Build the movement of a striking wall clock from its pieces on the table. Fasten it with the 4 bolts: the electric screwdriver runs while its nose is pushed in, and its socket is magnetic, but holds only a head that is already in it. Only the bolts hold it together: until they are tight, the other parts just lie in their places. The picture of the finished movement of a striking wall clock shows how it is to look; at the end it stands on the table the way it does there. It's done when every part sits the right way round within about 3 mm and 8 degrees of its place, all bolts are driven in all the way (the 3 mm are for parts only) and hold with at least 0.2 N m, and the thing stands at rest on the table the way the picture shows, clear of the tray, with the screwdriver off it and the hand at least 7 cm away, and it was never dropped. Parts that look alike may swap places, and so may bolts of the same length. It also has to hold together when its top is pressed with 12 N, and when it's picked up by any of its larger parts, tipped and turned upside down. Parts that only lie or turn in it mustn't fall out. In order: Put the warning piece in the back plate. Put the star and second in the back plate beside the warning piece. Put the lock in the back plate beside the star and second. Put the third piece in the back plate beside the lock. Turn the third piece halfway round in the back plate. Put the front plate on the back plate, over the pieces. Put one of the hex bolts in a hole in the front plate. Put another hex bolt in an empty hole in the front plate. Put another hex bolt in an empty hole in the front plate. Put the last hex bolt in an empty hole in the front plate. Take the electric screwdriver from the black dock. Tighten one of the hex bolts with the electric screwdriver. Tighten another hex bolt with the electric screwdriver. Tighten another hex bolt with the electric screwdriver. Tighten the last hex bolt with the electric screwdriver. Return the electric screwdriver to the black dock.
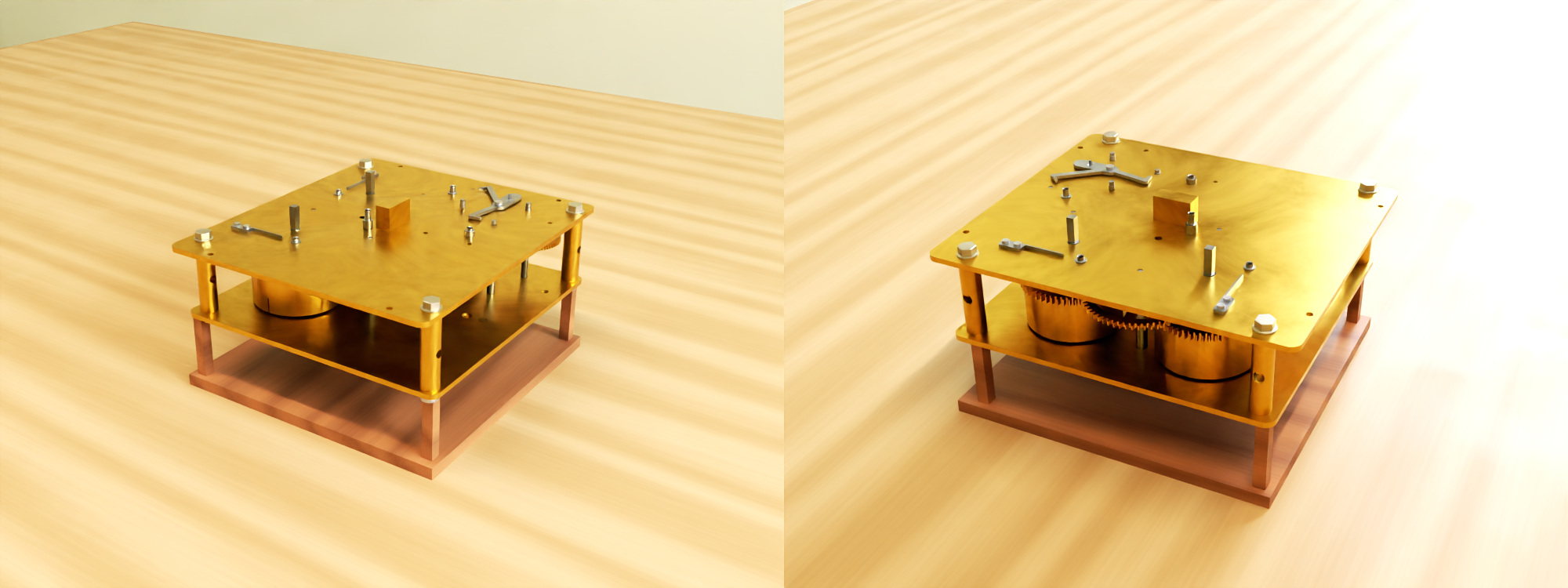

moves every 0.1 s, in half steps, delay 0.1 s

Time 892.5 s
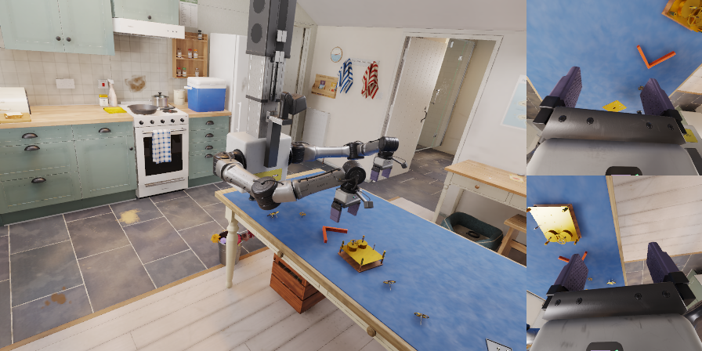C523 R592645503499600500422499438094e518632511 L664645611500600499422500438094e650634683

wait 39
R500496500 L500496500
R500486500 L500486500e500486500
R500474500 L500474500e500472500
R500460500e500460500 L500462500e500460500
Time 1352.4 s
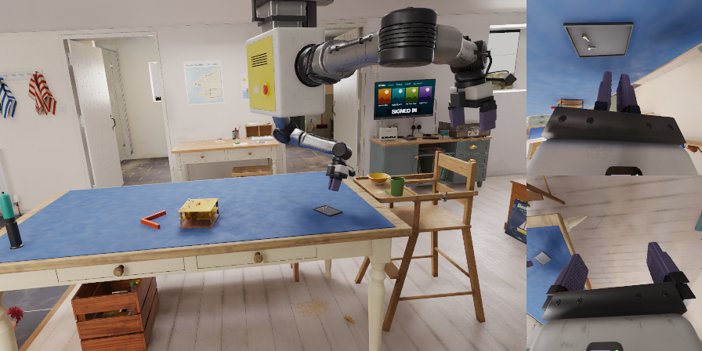C515 R637538480517599502517499402094e567485426 L572623620469589467543482411012e525562685

L500512525491480529500
L501512528491480529500
L502512526491478529500
L503512524491478529500
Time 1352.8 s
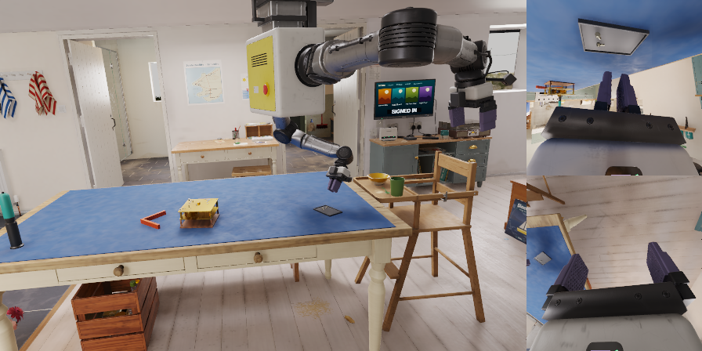C515 R637538480517599502517499402094e567485426 L572626626455576453562488422012e526562685

L504512523491480529500
L503510520491480529500
L501510519492482527500
L501518519494488519500
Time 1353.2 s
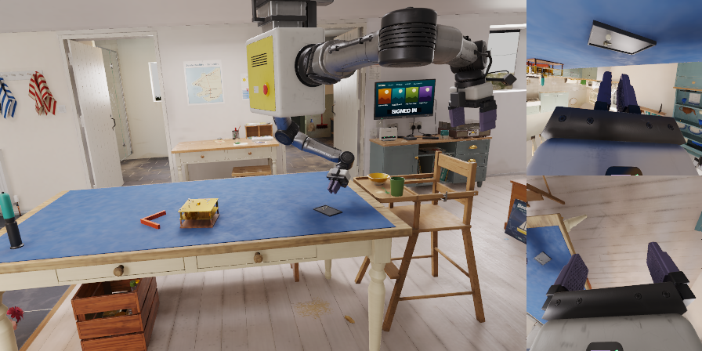C515 R637538480517599502517499402094e567485426 L573628630449563442573496432012e527563683

L503526520497492510500
L504532514498496503500
L500532504
L498520499
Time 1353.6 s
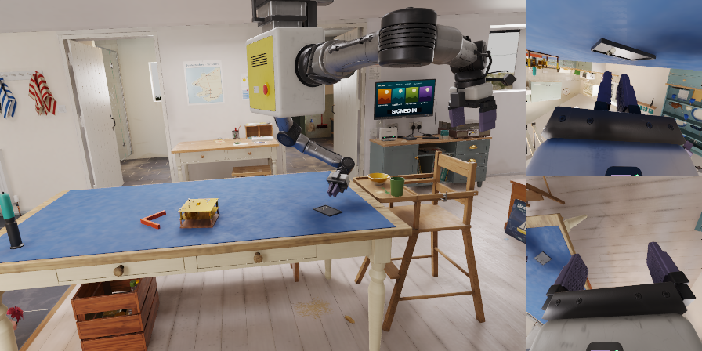C515 R637538480517599502517499402094e567485426 L573634634447558437577500436012e529565680

hold
hold
hold
hold
hold
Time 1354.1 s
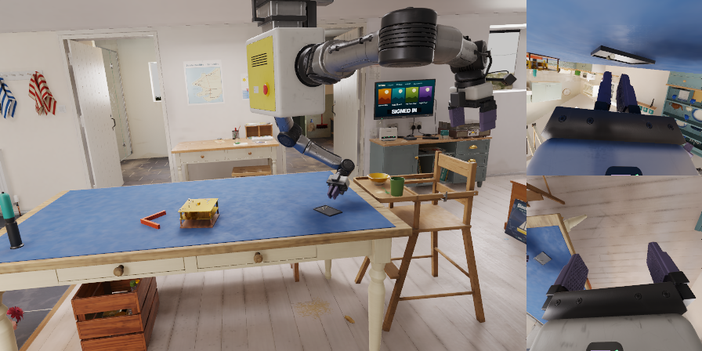C515 R637538480517599502517499402094e567485426 L573636634448558438576500435012e530566678

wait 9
L498502499
L492506493500498500500
L484512487500496500500
L482514483500494500500
L480514482500494500500
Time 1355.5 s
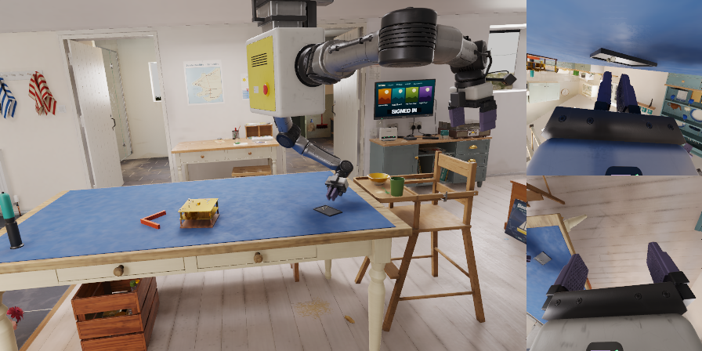C515 R637538480516599502517499402094e567485426 L571638632449558437578500437012e528566678

L478514481500494500500
L479514484500494500500
L484512487
L490510490500498500500
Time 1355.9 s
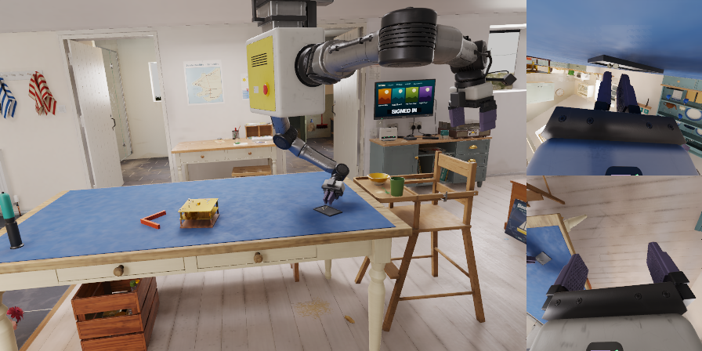C515 R637538480516599502517499402094e567485426 L566641628452558434580500441012e524568677

L493510492
L496510495
L497508496
L497506496
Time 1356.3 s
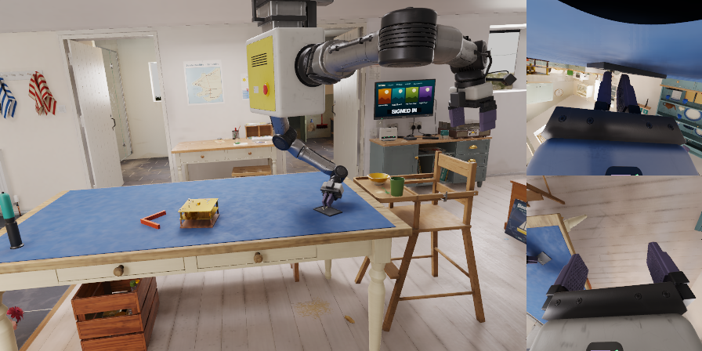C515 R637538480517599502517499402094e567485426 L565643627452558434581500441012e523569676

L497506498
L498504499
L502504501
hold
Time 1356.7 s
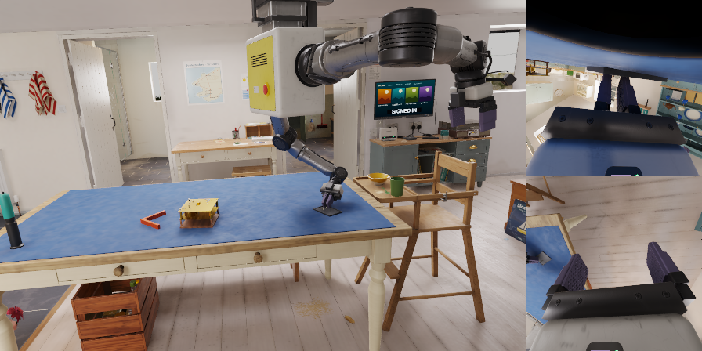C515 R637538480516599502517499402094e567485426 L565644626452558434581500441012e523569675

hold
L498502499
hold
hold
L500502500500500500488
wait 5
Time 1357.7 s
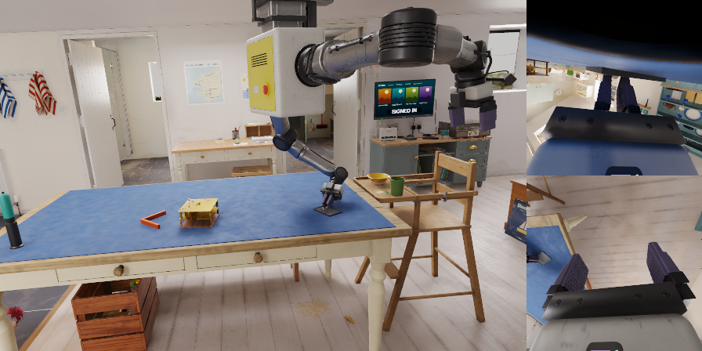C515 R637538480517599502517499402094e567485426 L565644626452558434581500441012e524569675

hold
hold
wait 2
L497500501
L497490501
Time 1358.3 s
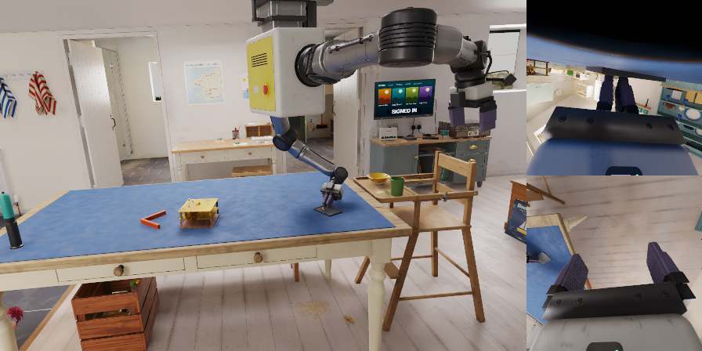C515 R637538480517599502517499402094e567485426 L565644626452558434581500441008e524569675

L498480499
L500472500503500499500
L500470500504500497500
L503462504512500491500e485478535
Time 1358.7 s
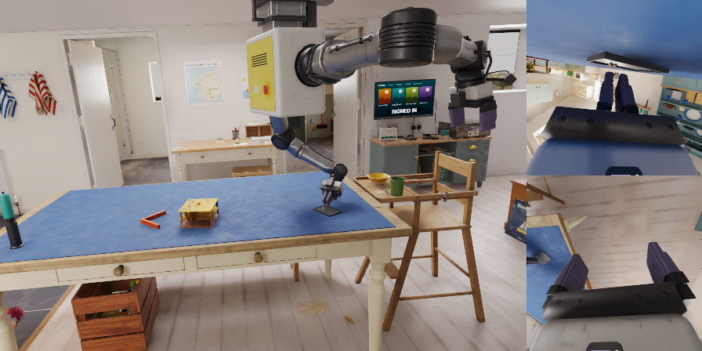C515 R637538480517599502517499402094e567485426 L565638626452560435581500441008e521568679

L505454503523500483500
L504442505528500479500
L501436503527500481500
L503434504527500481500
